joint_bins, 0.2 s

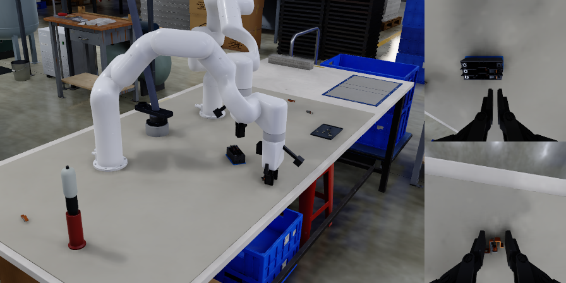R joints 43 42 -25 95 27 48 -2, 609 -89 29, -1 6 -100, 15 -99 -6, 33. L joints 33 7 9 130 -3 42 -84, 402 30 105, 1 0 -100, -79 61 -1, 7. Camera 1234 -1352 788, -52 75 -41, 82 58 2

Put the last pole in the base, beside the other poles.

128 129 128 128 128 127 128 95 128 128 128 128 128 128 128 24
